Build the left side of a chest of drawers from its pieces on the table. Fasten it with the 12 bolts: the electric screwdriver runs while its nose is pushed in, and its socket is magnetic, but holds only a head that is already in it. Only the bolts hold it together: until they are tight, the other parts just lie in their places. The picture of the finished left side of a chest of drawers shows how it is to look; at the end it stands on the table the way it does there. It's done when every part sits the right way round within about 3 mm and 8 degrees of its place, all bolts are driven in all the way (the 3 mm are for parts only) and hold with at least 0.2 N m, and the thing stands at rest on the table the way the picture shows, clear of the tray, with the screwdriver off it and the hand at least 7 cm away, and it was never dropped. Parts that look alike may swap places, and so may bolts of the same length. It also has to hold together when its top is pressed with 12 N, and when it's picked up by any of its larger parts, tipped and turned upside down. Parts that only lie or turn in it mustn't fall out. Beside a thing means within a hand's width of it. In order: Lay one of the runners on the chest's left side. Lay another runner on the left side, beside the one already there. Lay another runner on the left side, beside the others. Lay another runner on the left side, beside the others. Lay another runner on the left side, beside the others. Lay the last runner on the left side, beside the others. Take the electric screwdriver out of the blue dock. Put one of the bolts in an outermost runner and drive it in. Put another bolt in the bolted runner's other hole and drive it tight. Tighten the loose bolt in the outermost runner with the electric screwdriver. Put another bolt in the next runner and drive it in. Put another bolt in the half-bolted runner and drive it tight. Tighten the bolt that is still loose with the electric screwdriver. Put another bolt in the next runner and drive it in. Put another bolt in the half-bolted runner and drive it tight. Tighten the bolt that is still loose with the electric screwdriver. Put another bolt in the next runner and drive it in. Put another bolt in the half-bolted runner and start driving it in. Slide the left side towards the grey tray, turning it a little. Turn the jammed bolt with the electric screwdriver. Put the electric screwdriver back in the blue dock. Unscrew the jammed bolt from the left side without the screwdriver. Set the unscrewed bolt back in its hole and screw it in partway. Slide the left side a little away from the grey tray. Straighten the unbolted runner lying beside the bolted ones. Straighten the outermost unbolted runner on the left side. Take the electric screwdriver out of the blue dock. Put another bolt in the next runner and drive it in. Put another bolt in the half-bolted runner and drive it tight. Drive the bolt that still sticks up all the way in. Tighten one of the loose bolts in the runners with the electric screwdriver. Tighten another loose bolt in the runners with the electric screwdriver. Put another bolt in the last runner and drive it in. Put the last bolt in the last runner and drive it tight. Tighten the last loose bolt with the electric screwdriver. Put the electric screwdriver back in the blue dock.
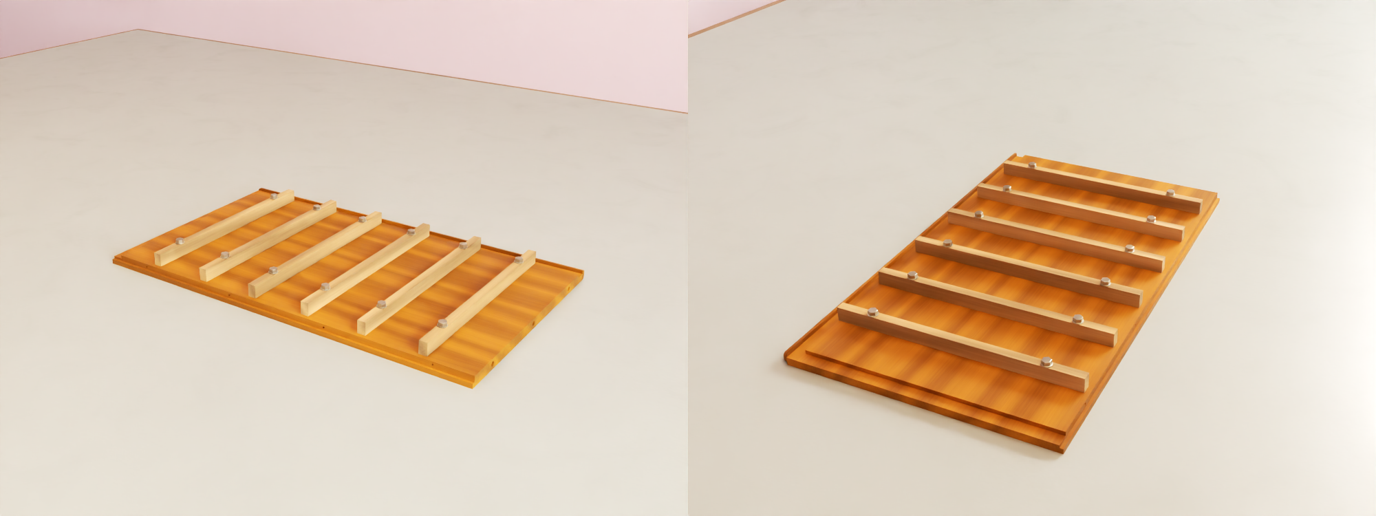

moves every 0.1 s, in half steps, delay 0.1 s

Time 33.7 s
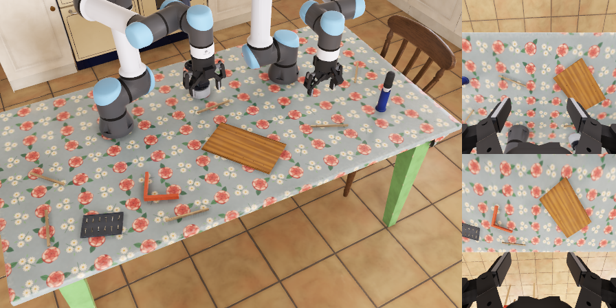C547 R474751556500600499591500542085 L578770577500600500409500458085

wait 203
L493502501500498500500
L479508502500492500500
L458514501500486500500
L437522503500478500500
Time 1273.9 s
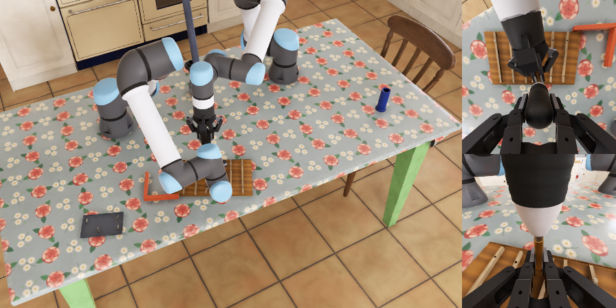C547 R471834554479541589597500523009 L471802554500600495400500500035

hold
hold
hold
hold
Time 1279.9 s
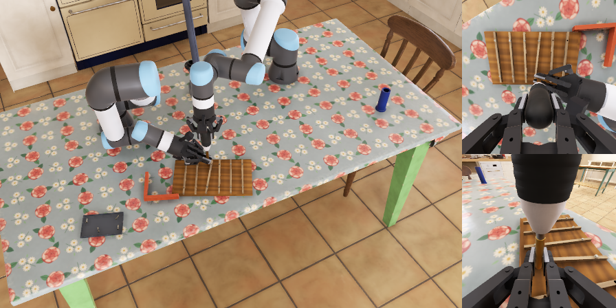C547 R471835554590542484483500401010 L471802554500600496400500500035

hold
L499502497
hold
R500500500
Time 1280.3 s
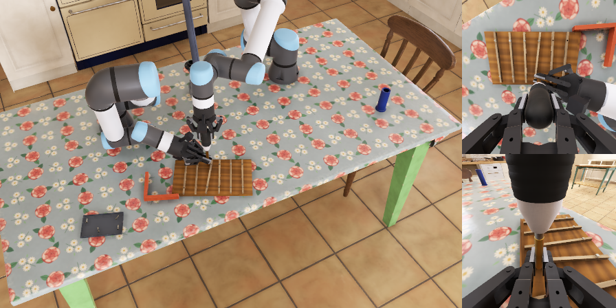C547 R471835554590541485483502401009 L471802554500600495400500500035

hold
hold
hold
hold
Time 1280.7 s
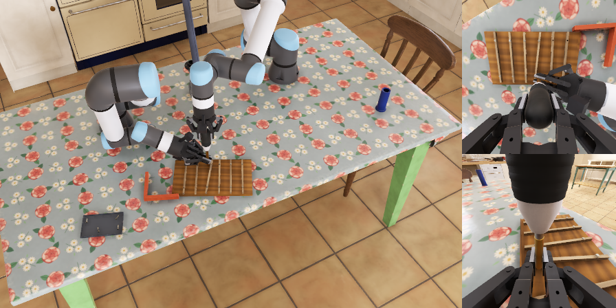C547 R471835554590541485483501401009 L471802554500600495400500500035

hold
hold
R500500500496498500500
R500500500496490500500
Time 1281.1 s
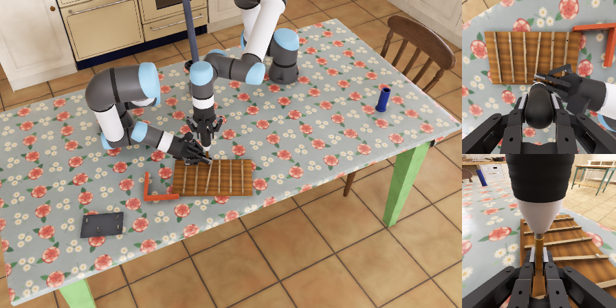C547 R471835554590541485483501401009 L471802554500600495400500500035

R500500500496482500500
R500500500496480500500
R500500500495480502500
R500500500497480503500
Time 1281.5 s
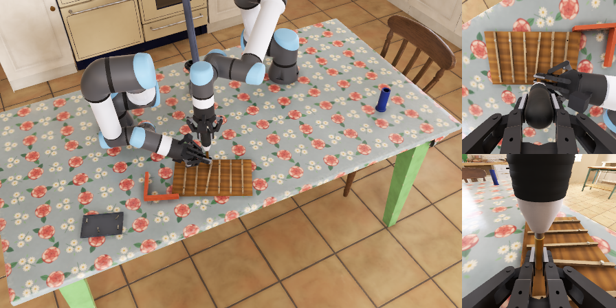C547 R472835554591540497496501400010 L471802554500600495400500500035

R500500500497480503500
R500500500497480503500
R500500500497480503500
R500500500497480503500 L500502500
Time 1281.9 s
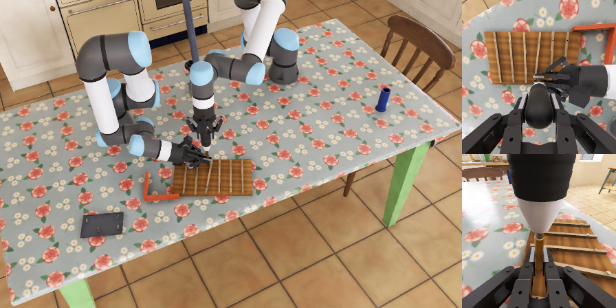C547 R472835554591540511512501401010 L471802554500600495400500500035

R498500499497480503500
R498500499495480502500
R498500499495482502500
hold
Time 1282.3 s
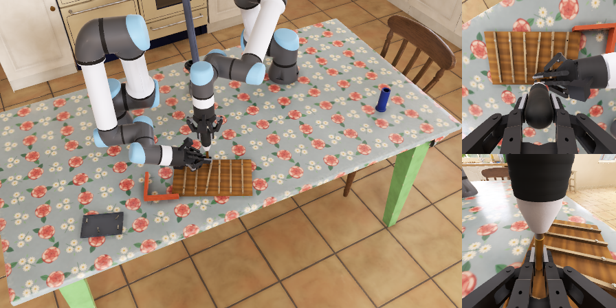C547 R472835554588540525527501404009 L471802554500600495400500500035

R498498499495496502500
hold
hold
hold
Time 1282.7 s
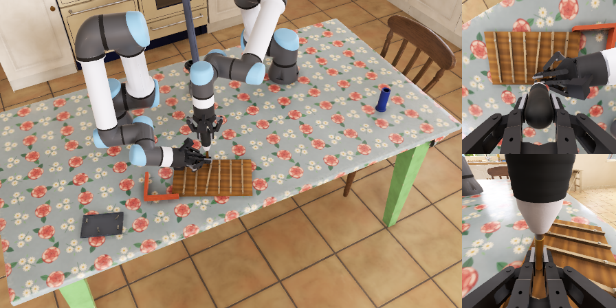C547 R472835554587540528530501405009 L471802554500600495400500500035

hold
R498500499496494500500
R498500499496486500500
R498500499496480500500
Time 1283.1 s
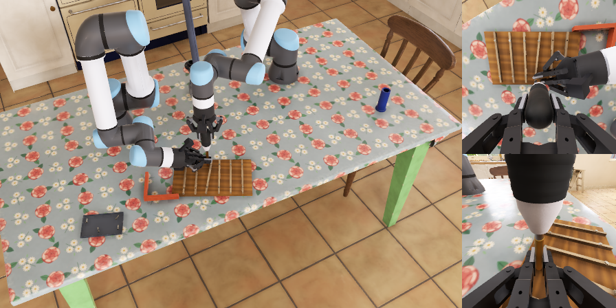C547 R472835554586541531533501406009 L471802554500600495400500500035

R498500499496480500500
R498500499496480500500
R498498499496480500500
R500498500496480500500
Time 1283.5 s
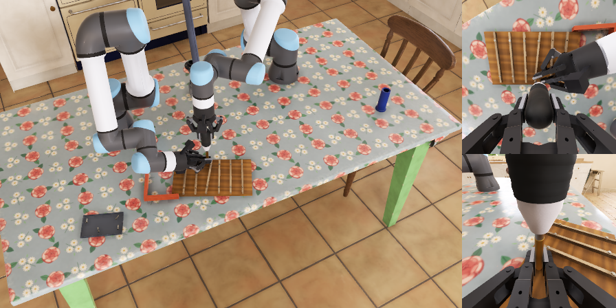C547 R472835554580541544547501412010 L471802554500600495400500500035

R500498500496480498500
R500498500498478499500
R500498500498478499500
R500498500498480499500
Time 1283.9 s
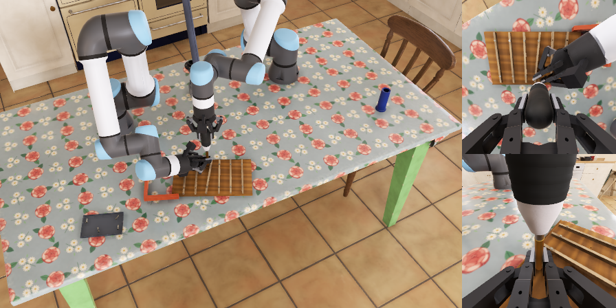C547 R471835554572541556561501421009 L471802554500600495400500500035

R500498500496480498500
R501498498496486498500
hold
hold
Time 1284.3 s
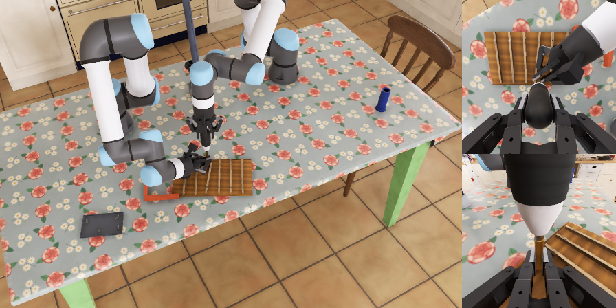C547 R472834554565541564570501428009 L471802554500600495400500500035

hold
hold
hold
R500500500496496498500
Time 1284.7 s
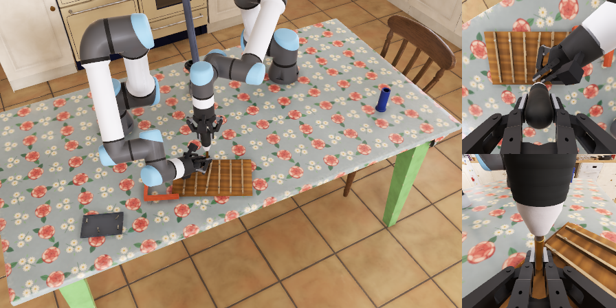C547 R472834554565541564570501428009 L471802554500600495400500500035

R500500500498488499500
R500500500499482497500
R500500500499480497500
R500500500496480498500
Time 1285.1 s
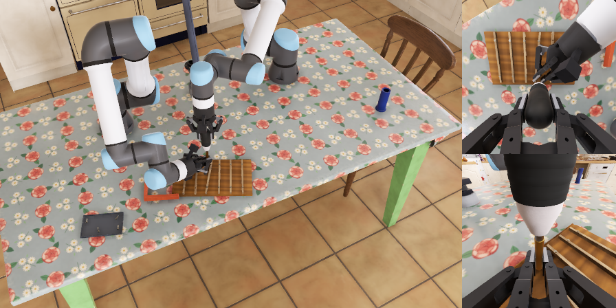C547 R472834554559541570576501436009 L471802554500600495400500500035

R500500500496480498500
R500500500498480499500
R501500498498480499500
R500500500499478497500
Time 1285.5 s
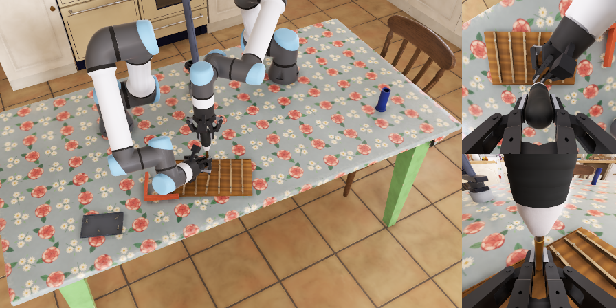C547 R472834554547541578585501448010 L471802554500600495400500500035

R500500500499478497500
R501500498498480499500
R501500498498480499500
R500500500498484499500
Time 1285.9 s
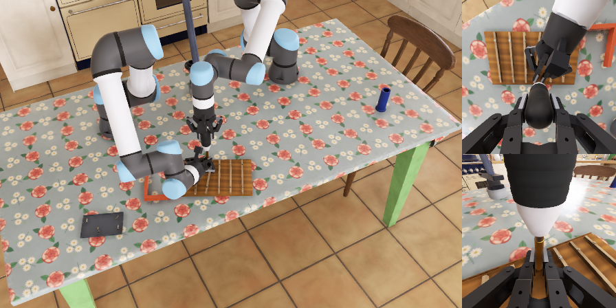C547 R472834554534541585593501463009 L471802554500600495400500500035

hold
hold
hold
hold
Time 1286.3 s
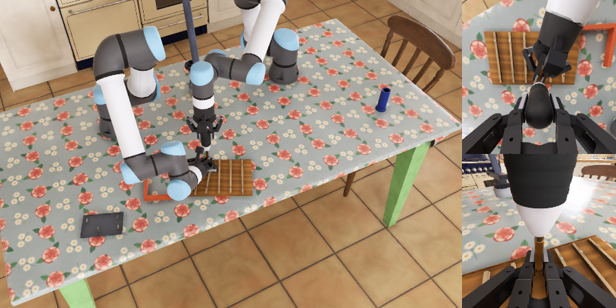C547 R471834554529542586595500467009 L471802554500600495400500500035

hold
R501500498499498497500
R501500498501490498500
R503502499501484498500
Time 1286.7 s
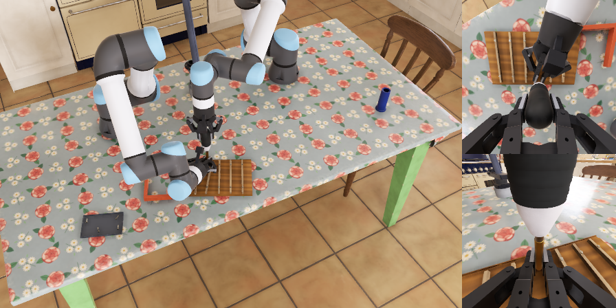C547 R471834554528542587595500469009 L471802554500600495400500500035

R503502499499480497500
R501502498499480497500
R503502499498480499500
R503502499498480499500
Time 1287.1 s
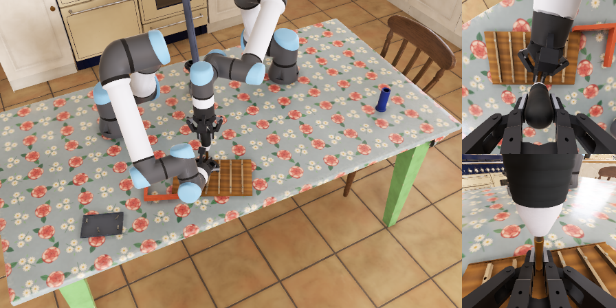C547 R471834554515541590599500483009 L471802554500600495400500500035

R503502499498480499500
R503502499499480497500
R503502499501480498500
R503502499500478500500
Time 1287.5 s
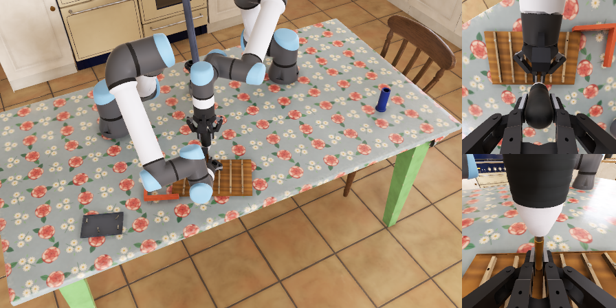C547 R471834554501541591600500499009 L471802554499600495400499500035

R503502499498478499500
R503502499499482497500
R503502499501490498500
hold
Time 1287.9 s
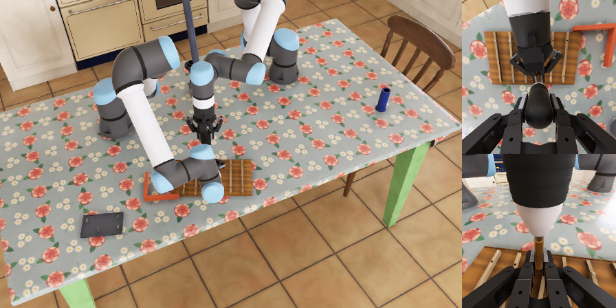C547 R471834554488541590599500513009 L471802554499600495400499500035

hold
hold
hold
hold
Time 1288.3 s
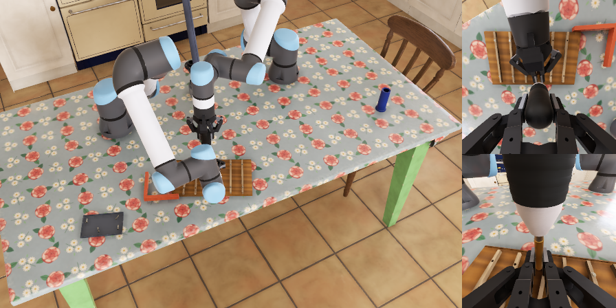C547 R471834554487541590599500514009 L471802554499600495400499500035

hold
hold
hold
hold
